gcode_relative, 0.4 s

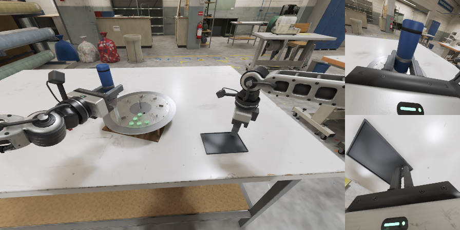R 476 -267 28, -1 0 -100, 86 -50 0, 8. L 543 154 193, 90 -44 -1, -44 -90 1, 34. Base. Head -4 38. Camera 126 -6 396, 78 -6 -62, -7 -100 0

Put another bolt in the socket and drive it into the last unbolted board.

T1 G91 G1 X-1.0 Y-0.6 Z-4.0 A0.1 B0.0 C-10.5 S9.2
T2 G91 G1 X0.0 Y0.0 Z0.0 A0.0 B0.0 C0.0 S0.0
